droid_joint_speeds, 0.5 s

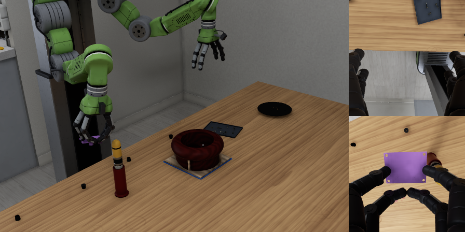R joints 13 38 -28 104 67 -165 -16, 509 -331 231, -9 -12 -99, 26 96 -14, 48, tips 18 -32 146, 18 32 146, -18 7 140, -18 -8 140. L joints 31 -23 55 86 75 -164 133, 375 374 257, 0 0 -100, 0 -100 0, 126, tips 18 74 147, 18 -74 147, -18 -74 147, -18 74 147. Torso joints 848. Base. Camera 1554 -1019 883, -64 64 -43, 72 69 -4

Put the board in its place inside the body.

[-0.25, 0.09, 0.00, 0.14, 0.00, -0.01, 1.16, 0.74, 0.000, 0.000, 0.000, 0.000, 0.000, 0.000, 0.000, 0.000, 0.000, 0.000, 0.000, 0.000, 0.00, 0.00, 0.00, 0.00, 0.00, 0.00, 0.00, 0.00, 0.000, 0.000, 0.000, 0.000, 0.000, 0.000, 0.000, 0.000, 0.000, 0.000, 0.000, 0.000, 0.000, 0.000, 0.000, 0.000]
